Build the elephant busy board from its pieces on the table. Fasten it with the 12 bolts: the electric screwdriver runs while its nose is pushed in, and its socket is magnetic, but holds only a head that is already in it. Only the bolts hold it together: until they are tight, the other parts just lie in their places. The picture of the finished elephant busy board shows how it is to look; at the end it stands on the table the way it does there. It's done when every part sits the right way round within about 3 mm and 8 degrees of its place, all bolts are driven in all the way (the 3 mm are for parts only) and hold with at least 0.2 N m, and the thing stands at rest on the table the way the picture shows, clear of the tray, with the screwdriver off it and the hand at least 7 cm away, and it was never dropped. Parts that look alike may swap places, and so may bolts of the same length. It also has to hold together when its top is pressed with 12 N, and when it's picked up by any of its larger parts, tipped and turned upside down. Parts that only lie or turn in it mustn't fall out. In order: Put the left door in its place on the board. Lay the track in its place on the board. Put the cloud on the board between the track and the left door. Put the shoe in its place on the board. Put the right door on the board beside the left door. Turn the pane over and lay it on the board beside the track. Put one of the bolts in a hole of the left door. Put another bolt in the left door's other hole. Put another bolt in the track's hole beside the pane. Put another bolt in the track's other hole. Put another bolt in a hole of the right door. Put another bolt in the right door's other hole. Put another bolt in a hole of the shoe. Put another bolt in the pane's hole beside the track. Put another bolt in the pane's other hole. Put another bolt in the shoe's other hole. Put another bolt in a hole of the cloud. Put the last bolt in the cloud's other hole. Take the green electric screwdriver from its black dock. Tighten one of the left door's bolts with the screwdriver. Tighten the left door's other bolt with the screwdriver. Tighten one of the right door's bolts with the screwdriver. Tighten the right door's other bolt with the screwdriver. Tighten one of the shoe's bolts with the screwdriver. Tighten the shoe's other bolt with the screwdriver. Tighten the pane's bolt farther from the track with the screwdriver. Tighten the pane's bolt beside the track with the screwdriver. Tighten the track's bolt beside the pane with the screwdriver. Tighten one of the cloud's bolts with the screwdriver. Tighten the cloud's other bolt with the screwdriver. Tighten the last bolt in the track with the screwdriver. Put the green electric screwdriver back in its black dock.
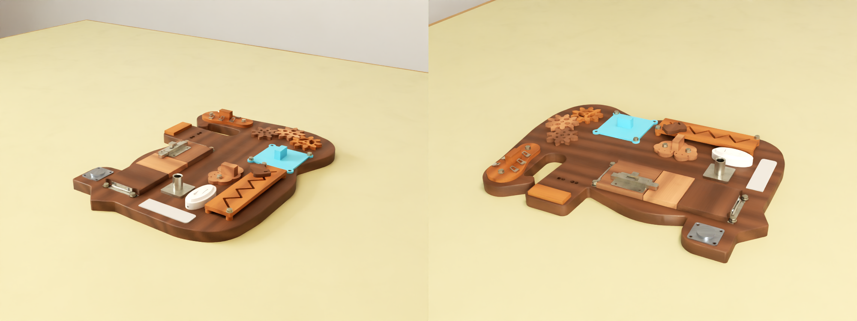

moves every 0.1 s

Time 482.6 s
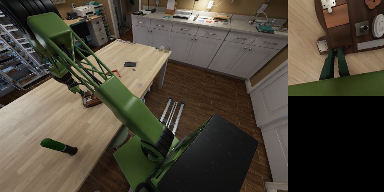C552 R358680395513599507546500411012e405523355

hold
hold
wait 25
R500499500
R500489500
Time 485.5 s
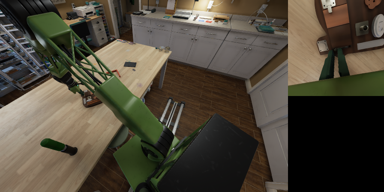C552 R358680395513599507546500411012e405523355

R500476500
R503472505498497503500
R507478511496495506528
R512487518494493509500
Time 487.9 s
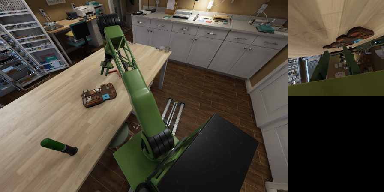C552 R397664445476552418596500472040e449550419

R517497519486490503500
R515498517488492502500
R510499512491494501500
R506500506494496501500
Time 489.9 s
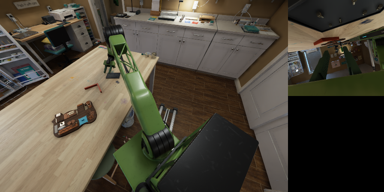C552 R403663452484537408599500483040e449566427

B505491496
hold
hold
hold
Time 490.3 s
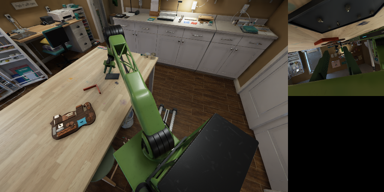C552 R403663452484537408599500483040e450566428

hold
hold
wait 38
R500502500500500500472
R500513500500498500500
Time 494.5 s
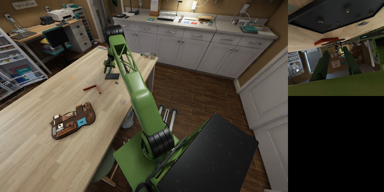C552 R403663452484537408599500483040e450566428

R501525501500496500500
R500529501500496500500
R500524501500496500500
R500517501
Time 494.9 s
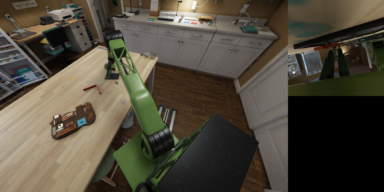C552 R404673452490537408599500489012e447575431

R500512500
R501506500
R500504500
hold
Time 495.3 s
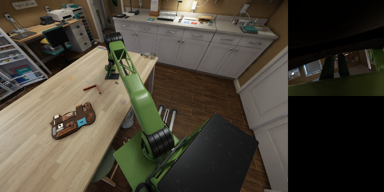C552 R404677452490537407599500489012e446578432

hold
R500500500
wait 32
R500500500500500500488
hold
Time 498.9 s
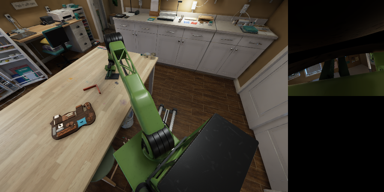C552 R404677452490537407599500489008e446578432

hold
hold
hold
hold
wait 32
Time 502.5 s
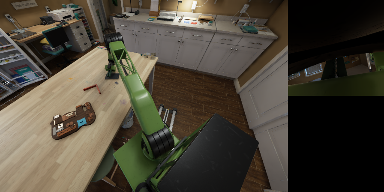C552 R404677452490537407599500489006e446578432

R500491500
R500478500
R496473495503502499500
R491479487507505499500
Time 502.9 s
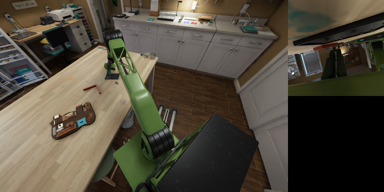C552 R403670452489538408599499488006e447572429

R486488480511508498500
R485495477515510497500
R483499476516511496500
R484499475516511496500
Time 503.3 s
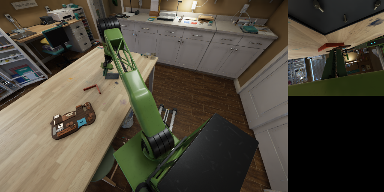C552 R396667442479555419597499475006e447552419

R483500475516511495500
R484499475516511494500
R484499476515511494500
R483499476515511494500
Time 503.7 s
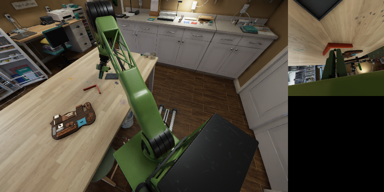C552 R389667431473573437591499459006e444534405

R483499476515511493500
R484499476514511492500
R485499476513511491500
R484499476513510491500
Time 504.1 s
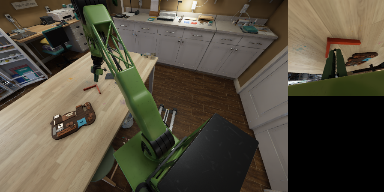C552 R382667420474587458583498444006e440521389

R484498475513510490500
R484499475513511490500
R484498476513511490500
R485498476512510489500
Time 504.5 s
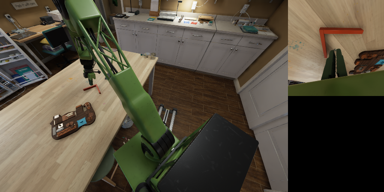C552 R375667410482596479573499431006e432513373

R487499476510510489500
R488499477509510489500
R488498478509510489500
R487498478509510489500
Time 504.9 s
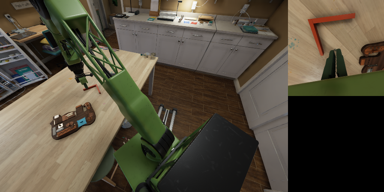C552 R370666401494600493563498423006e424510360

R488498479508509489500
R491499483506507491500
R494499489504505494500
R498500495
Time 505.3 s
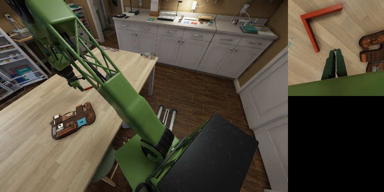C552 R365665393508600503553498415006e417511351

hold
hold
hold
hold
B498504501
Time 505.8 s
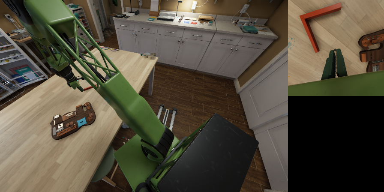C552 R365666392509600504552498415006e416511351

B493514502
B486525504
B480536506
R500499499 B477545508
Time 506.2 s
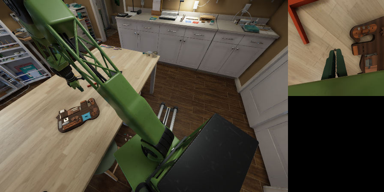C552 R364665392509600503552498415006e416511351

B473552509
B471556510
B471558510
B472557510
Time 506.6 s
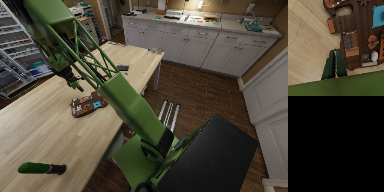C552 R365666392509600504552498415006e418511354

B473554509
B476549508
B481542507
B486532506
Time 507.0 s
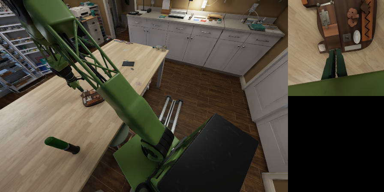C552 R365665392509600504552498415006e418511353

B491520504
B496509502
hold
hold
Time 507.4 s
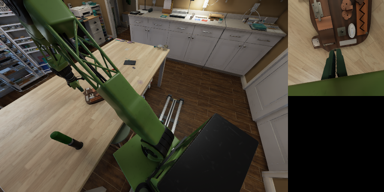C552 R365665392509600504552498415006e416511351

hold
hold
hold
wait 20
R500505500
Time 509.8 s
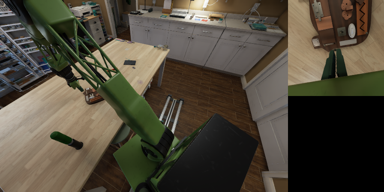C552 R365665392509600504552498415006e417511351

R500516502
R500525503
R500526502
R500519501
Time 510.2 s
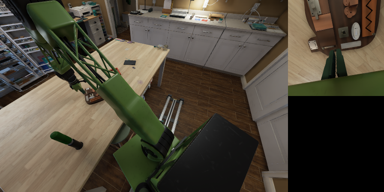C552 R365674393509600503552498415006e413516354

R500512501
R501507500
R500503500
R500501500
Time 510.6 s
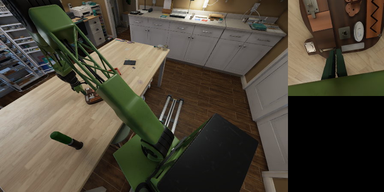C552 R365678393509600504552498415006e411518356

R500501500
hold
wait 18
R499500500
R499501500
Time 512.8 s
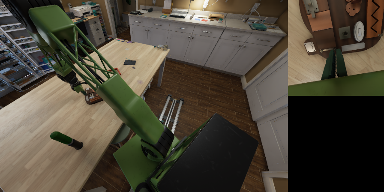C552 R365678393509600504552498415006e411518356

hold
R500501500
R500501500
R500502500
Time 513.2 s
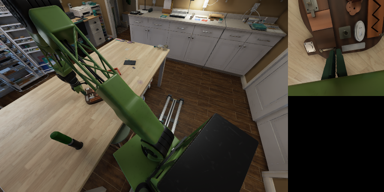C552 R365679393509600504552498415006e410519356

hold
R500502500
R500502500
R500503500
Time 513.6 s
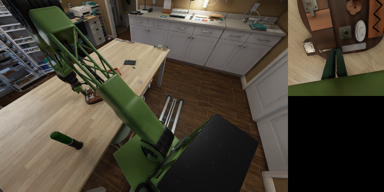C552 R364679393509600504552498415006e410519356

hold
R500502500
hold
R500502500
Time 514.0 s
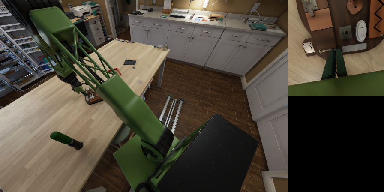C552 R364680393509600504552498415006e410520356

hold
hold
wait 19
R500501499500501500514
R500501499500501500506
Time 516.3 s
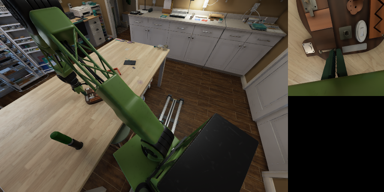C552 R365680393509600504552498415012e409520356

hold
R500502500
hold
hold
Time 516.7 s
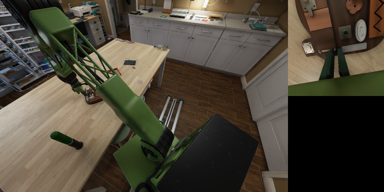C552 R364680393509600504552498414012e409520356

hold
hold
hold
hold
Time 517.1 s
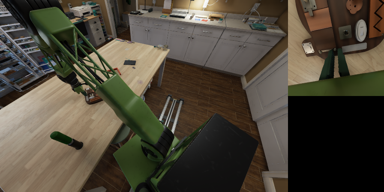C552 R364680393509600504552498414012e409520356

hold
hold
hold
hold
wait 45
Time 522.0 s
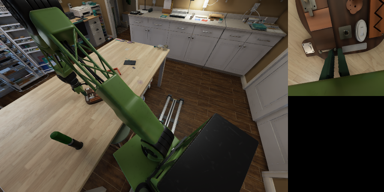C552 R364680393509600504552498414012e409520356

R500493500
R500479500
R504471504499498502500
R509475510497494505500
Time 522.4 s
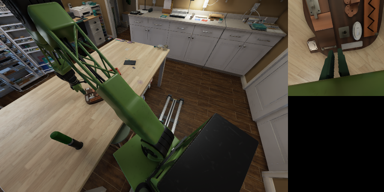C552 R365675393509600504552499415012e414515355

R514485516494491508528
R515492519493490510500
R517497520492490510500
R517500520491490509500
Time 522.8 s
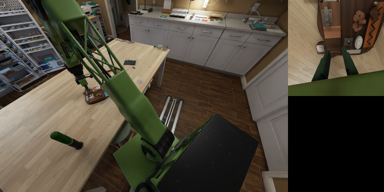C552 R372669401495600494564498423040e424511362

R518499521491489510500
R519498521490488510500
R520498521490488510500
R520499522489488509500
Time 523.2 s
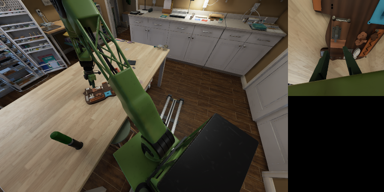C552 R380668410483596479576499435040e434512374

R521499522488487509500
R521498523487487508500
R522497522487488508500
R522498522487488507500
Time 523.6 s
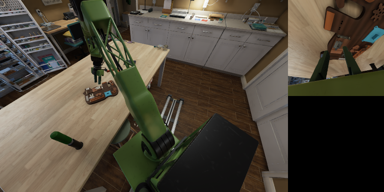C552 R389667419478588458587499451040e443519389

R522497523487488506500
R522498523487487506500
R522498522486487505500
R522498522486488504500
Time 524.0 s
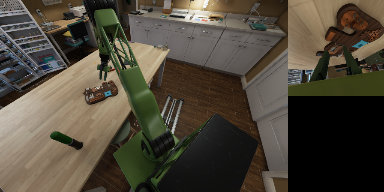C552 R398666428479578441594499466040e448529403

R522498522486488503500
R523497522485488503500
R523498523485487502500
R523498523485487502500
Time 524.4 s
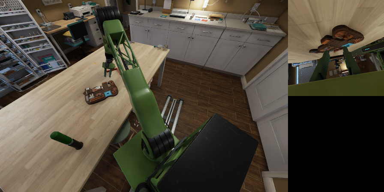C552 R409664439489561421599499486040e451544415

R523498522485488501500
R523498522485488500500
R521498520487488499500
R516498516490491499500
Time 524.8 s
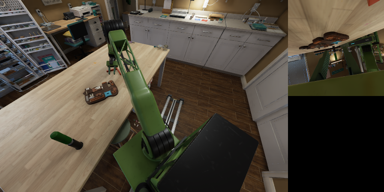C552 R419663449503543410600500503040e452560426

R511498511492494499500
R506499505495496499500
hold
hold
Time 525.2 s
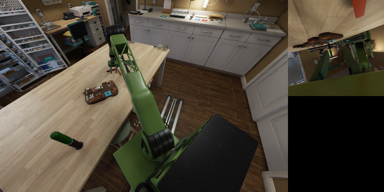C552 R422662452509536407600500509040e452566429

R500501500
hold
hold
hold
B500498500
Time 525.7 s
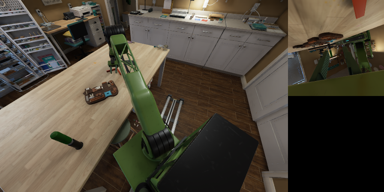C552 R422663452509536407600499509040e452566429

B504491499
B509481497
B514469494
B518458492
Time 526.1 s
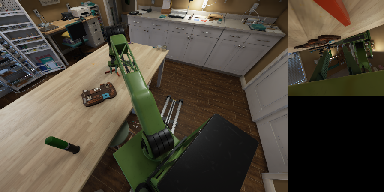C552 R422662452509536407600499509040e452566429

B522450492
B526445491
B528443490
B528442490
